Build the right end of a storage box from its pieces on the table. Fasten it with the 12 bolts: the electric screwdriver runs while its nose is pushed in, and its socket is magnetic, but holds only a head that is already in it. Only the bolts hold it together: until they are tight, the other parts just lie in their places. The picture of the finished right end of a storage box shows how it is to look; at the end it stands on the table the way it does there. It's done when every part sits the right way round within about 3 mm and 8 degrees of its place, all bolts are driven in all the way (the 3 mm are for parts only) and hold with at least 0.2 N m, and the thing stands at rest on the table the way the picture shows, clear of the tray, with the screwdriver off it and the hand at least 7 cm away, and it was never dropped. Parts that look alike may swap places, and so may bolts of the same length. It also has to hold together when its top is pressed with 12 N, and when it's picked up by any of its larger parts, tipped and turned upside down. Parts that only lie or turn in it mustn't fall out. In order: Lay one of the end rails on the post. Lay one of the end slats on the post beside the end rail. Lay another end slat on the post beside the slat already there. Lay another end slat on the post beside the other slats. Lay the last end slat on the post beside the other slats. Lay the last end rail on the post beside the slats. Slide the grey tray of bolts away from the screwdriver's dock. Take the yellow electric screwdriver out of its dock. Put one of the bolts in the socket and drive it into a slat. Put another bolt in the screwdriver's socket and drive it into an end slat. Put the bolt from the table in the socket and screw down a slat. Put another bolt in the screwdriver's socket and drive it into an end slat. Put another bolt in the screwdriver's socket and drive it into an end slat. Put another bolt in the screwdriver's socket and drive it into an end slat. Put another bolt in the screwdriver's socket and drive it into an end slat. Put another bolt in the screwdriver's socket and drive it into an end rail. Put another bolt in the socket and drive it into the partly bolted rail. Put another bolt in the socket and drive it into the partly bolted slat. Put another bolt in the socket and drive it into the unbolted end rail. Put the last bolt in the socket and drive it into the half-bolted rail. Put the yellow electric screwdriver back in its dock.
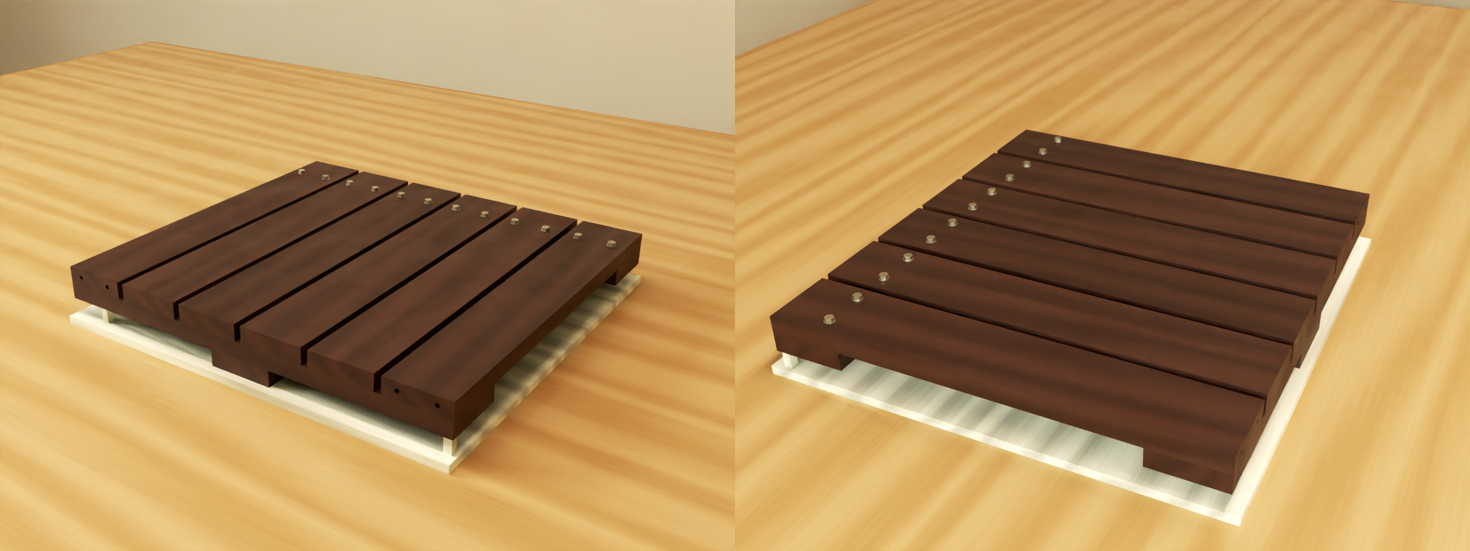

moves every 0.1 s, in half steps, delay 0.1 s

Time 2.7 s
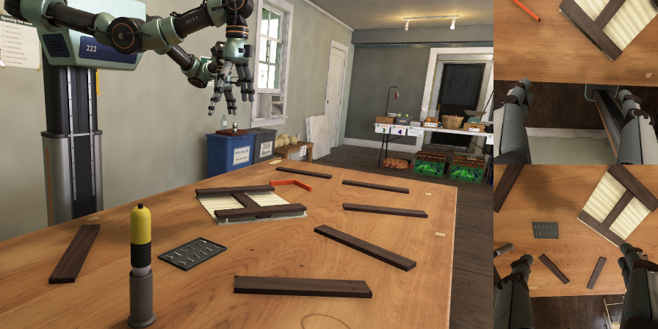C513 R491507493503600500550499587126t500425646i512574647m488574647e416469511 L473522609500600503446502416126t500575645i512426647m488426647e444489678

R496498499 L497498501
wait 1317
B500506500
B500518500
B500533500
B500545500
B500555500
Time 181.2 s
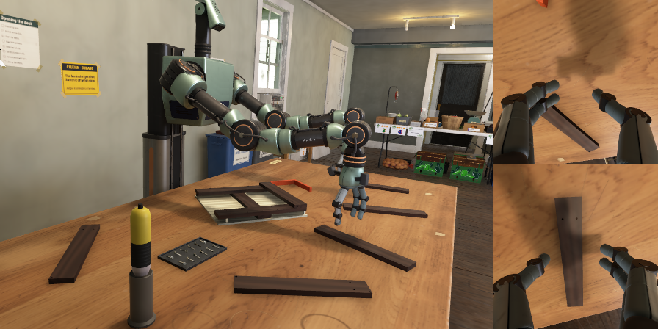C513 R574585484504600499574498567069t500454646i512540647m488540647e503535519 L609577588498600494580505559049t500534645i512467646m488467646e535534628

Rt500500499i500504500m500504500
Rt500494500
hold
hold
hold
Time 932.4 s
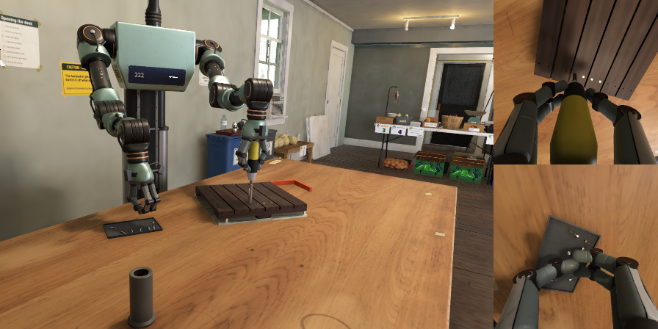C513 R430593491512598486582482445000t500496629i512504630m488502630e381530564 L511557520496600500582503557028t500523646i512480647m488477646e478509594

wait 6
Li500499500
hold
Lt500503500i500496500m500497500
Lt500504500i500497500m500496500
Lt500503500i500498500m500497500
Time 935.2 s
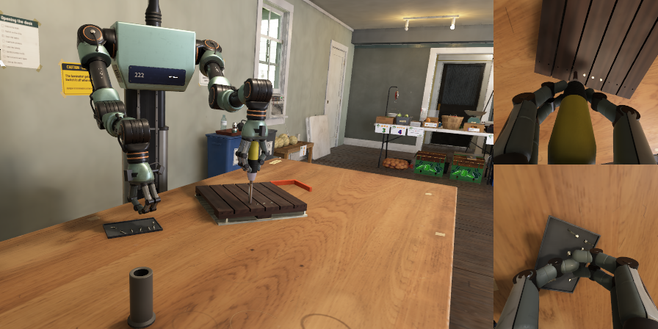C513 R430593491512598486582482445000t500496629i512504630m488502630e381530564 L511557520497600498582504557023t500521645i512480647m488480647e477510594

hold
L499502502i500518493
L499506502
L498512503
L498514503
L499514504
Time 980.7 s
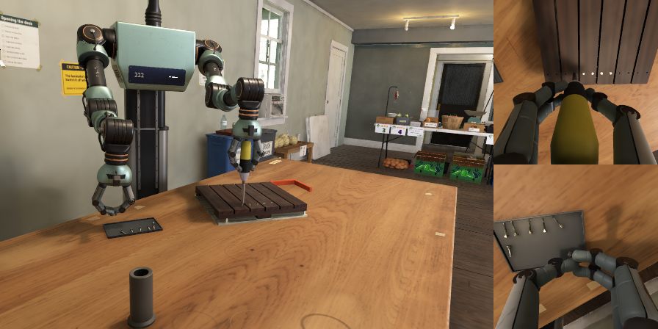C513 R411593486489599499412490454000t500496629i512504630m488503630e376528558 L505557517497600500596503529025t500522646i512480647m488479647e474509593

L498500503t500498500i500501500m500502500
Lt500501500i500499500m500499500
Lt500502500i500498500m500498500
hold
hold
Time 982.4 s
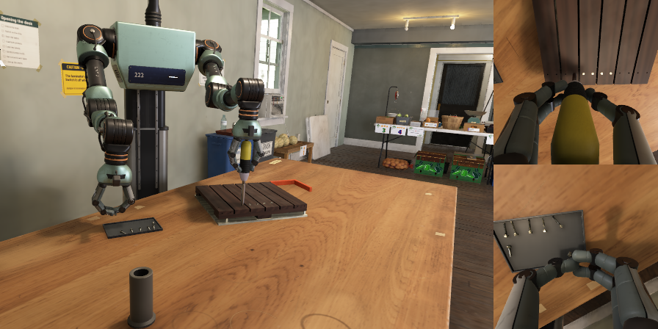C513 R411593486489599499412490454000t500496629i512504630m488503630e376528557 L505557517497600500596503529026t500522647i512480648m488478647e474509593

L498510503t500477489i500517492m500517493
L499510504t500477489i500517493m500517493
L499512504t500477490i500518494m500518494
L501512503
L499512502
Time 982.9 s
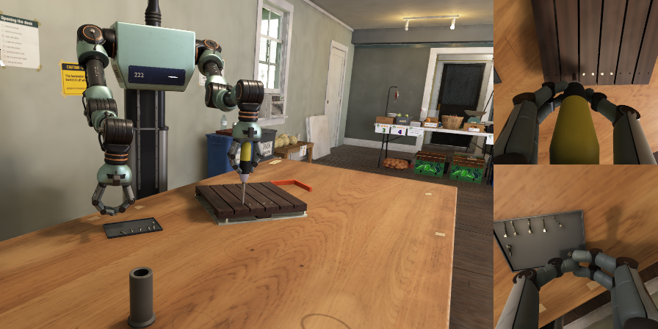C513 R411592486489599499412490454000t500496629i512504630m488503630e376528557 L505559517497600500596503529023t500520645i512481646m488479646e474509593

L498514503m500518494
hold
L499516504
hold
L499516504
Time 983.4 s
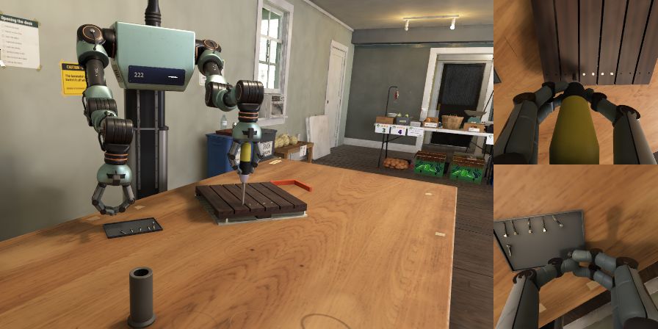C513 R411592486489599498412490454000t500496629i512504630m488503630e376528557 L505559517497600500596503529023t500520645i512481646m488479646e474509592

L499518504
hold
hold
hold
hold
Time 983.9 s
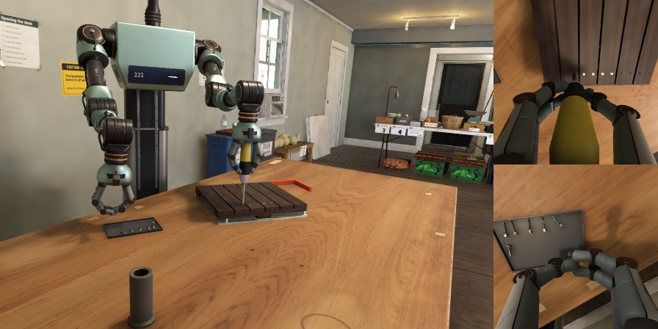C513 R411592486489599498412490454000t500496629i512504630m488503630e376528557 L505559517497600500596503529023t500520645i512481646m488479646e474509592

hold
hold
hold
L499518504
hold
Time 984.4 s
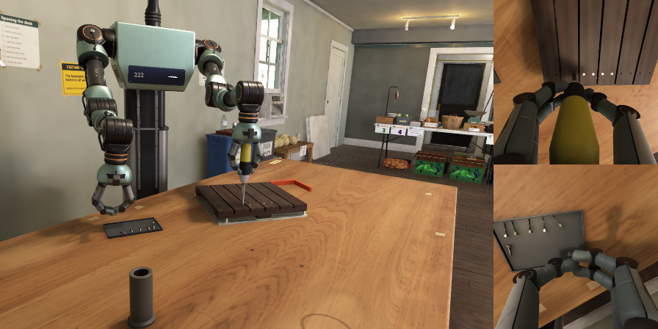C513 R411592486489599499412490454000t500496629i512504630m488503630e376528557 L505560517497600500596503529023t500520645i512481646m488479646e474509592

hold
hold
hold
hold
L499518504
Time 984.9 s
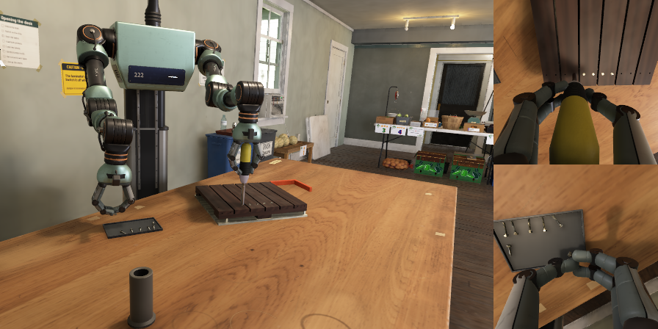C513 R411592486489599499412490454000t500496629i512504630m488503630e376528557 L505560517497600500596503529023t500520645i512481646m488479646e474509592

hold
hold
hold
L499518504
hold
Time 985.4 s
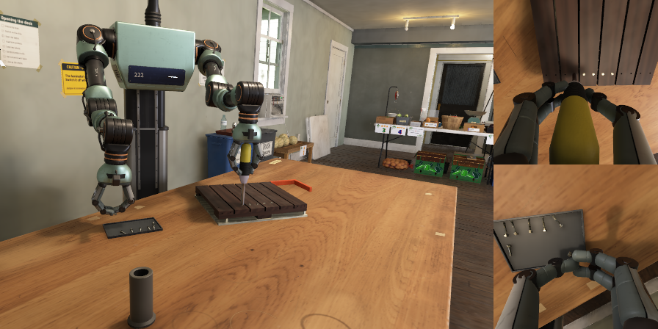C513 R411592486489599499412490454000t500496629i512504630m488503630e376528557 L505560517497600500596503529023t500520645i512481646m488479646e474509592

hold
hold
L499518504
hold
hold
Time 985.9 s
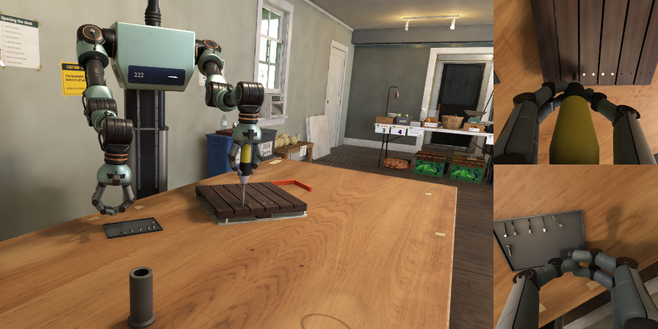C513 R411592486489599499412490454000t500496629i512504630m488503630e376528557 L505560517497600500596503529023t500520645i512481646m488479646e474509592

L499518504
hold
hold
L499518504
hold
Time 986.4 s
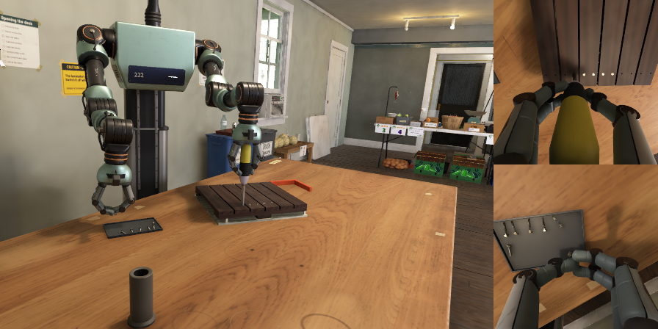C513 R411592486489599499412490454000t500496629i512504630m488503630e376528557 L505560517497600500596503529023t500520645i512481646m488479646e474509592

hold
L499518504
hold
hold
hold
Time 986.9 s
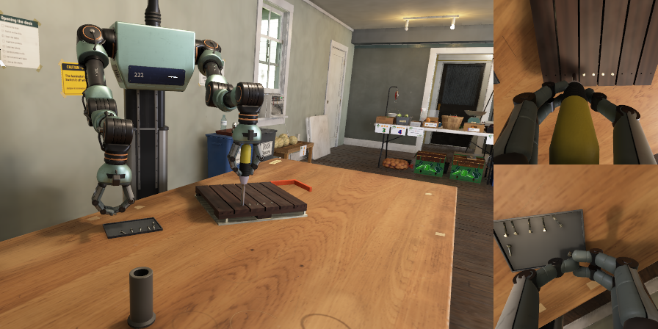C513 R411592486489599498412490454000t500496629i512504630m488503630e376528557 L505561517497600500596503529023t500520645i512481646m488479646e474509592

L499518504500500500500m500518493
hold
hold
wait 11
L499516504
L499512504500502500500
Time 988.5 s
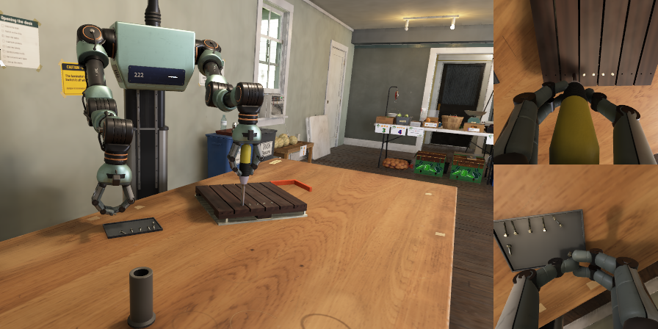C513 R411592486489599498412490454000t500496629i512504630m488503630e376528557 L505561517497600500596503529023t500520645i512481646m488479646e474509592

L499508504500504500500
L499504504500506500500
L499498504
L498494506500504500500
R499498502 L499494504
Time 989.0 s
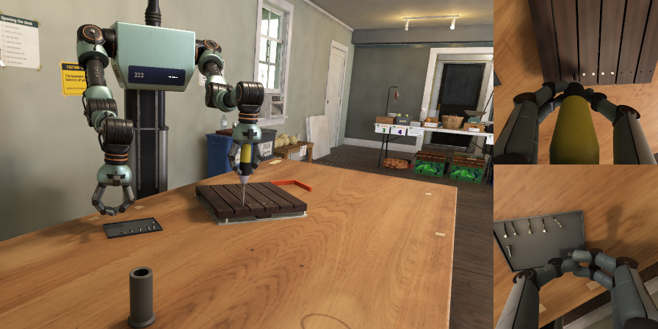C513 R411593486489599499412490454000t500496629i512504630m488503630e376528557 L504559517497600501597503526023t500520645i512481646m488479646e474509593

L501492503
L500480500
L499466497
L500456493
L501460496
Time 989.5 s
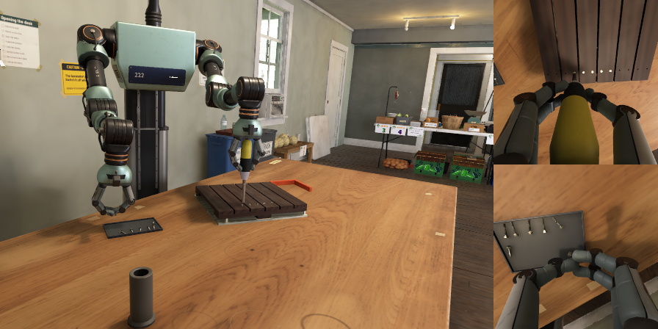C513 R411593486489599499412489454000t500496629i512504630m488503630e376528557 L505555516497600501597503525023t500520645i512481647m488479646e474508591

L501474498
hold
hold
hold
hold
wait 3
